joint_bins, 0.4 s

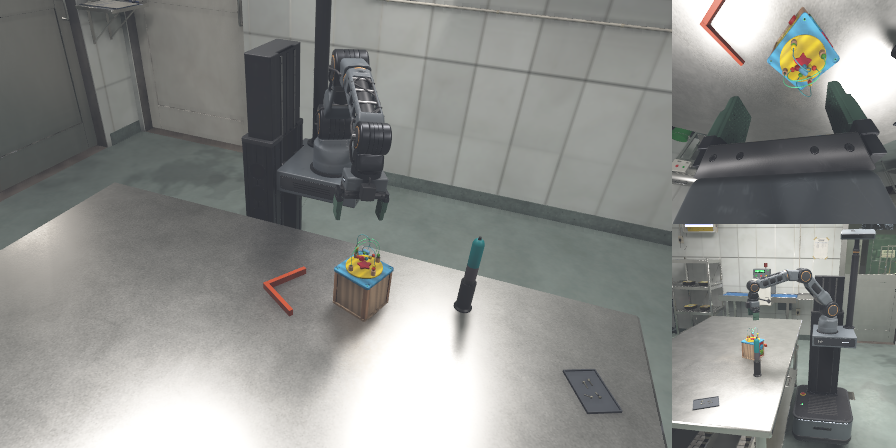R joints 62 36 71 -5 75 -2, 301 -487 272, -8 -3 -100, 85 52 -8, 94. Torso joints 480. Base. Camera 568 -1441 872, -27 80 -54, 94 35 5

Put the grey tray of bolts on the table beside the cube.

133 130 123 142 128 139 255 128 128 128 128
